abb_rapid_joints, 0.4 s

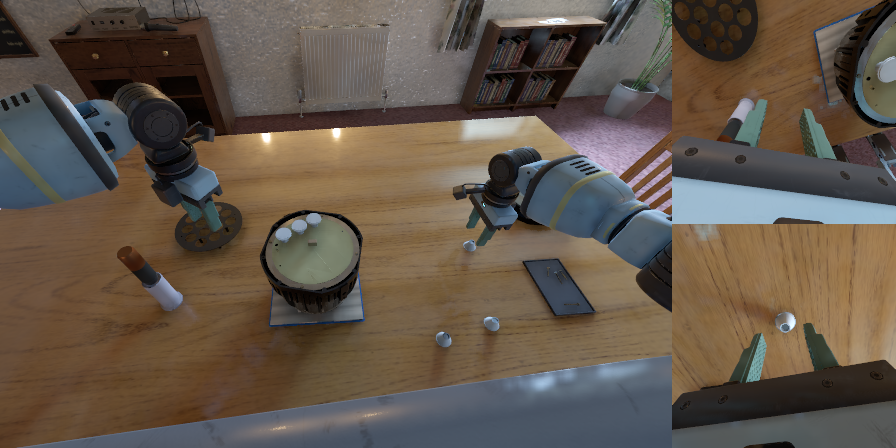R joints 78 45 -68 62 72 -80 -76, 562 -422 62, 0 0 -100, 100 0 0, 48. L joints 106 35 -91 88 88 -88 16, 540 194 224, 1 0 -100, -59 -80 0, 42. Torso joints 472. Base. Camera 147 -10 628, 65 -8 -75, -12 -99 0
T_ROB_R: MoveAbsJ [77.8,45.1,-68.4,61.9,71.9,-79.9,-75.8], vmax, fine, tool0;
T_ROB_R: g_MoveTo 47.6;
T_ROB_L: MoveAbsJ [106.1,35.2,-90.8,87.6,88.3,-87.9,16.0], vmax, fine, tool0;
T_ROB_L: g_MoveTo 41.6;
Set_torso [471.5];
Set_base [0.0,0.0,0.0];

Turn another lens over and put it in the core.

T_ROB_R: MoveAbsJ [77.4,44.5,-68.4,60.1,71.9,-79.3,-76.4], vmax, fine, tool0;
T_ROB_L: MoveAbsJ [106.0,41.9,-91.0,88.2,88.5,-87.7,9.8], vmax, fine, tool0;
Set_torso [472.7];
Set_base [0.1,0.0,0.0];
